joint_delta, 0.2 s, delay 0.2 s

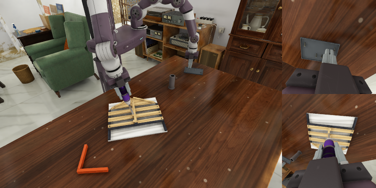R joints 45 28 26 91 18 39 -25, 376 -439 986, 11 16 -98, -55 -81 -19, 35. L joints 11 52 33 72 3 23 -93, 481 263 818, 1 -2 -100, -98 -20 -1, 2. Torso joints 776. Base. Camera 753 -846 1423, -44 64 -63, 84 53 -5

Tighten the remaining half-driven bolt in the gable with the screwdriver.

R564488499519386454664465 L500500500500499500501498
